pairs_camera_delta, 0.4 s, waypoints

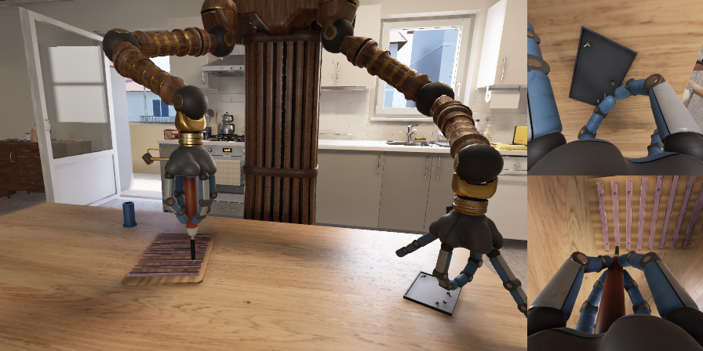R -184 103 761, -3 99 15, 72 -8 69, 22, tips 0 -20 179, 21 -1 178, 1 21 177, -21 1 177. L 430 251 669, -3 98 21, 89 -7 45, 5, tips 0 13 162, 145 0 158, 0 -12 162, -144 0 159. Base. Camera 408, 1 -98 -20

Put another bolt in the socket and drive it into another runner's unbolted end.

R: position x=+0 y=-1 z=+0 grip=-15 thumb thumb_x=+1 thumb_y=+28 thumb_z=-18 index index_x=-43 index_y=+0 index_z=-33 middle middle_x=-1 middle_y=-40 middle_z=-30 ring ring_x=+38 ring_y=+0 ring_z=-28 | L: position x=+5 y=+1 z=-2 rotation rx=-0.4 ry=+0.3 rz=-0.8 grip=+1 thumb thumb_x=+0 thumb_y=+0 thumb_z=+0 index index_x=+0 index_y=+0 index_z=+0 middle middle_x=+0 middle_y=+0 middle_z=+0 ring ring_x=-3 ring_y=+0 ring_z=-2 | base forward=+0 left=+0 turn_left=+0.0
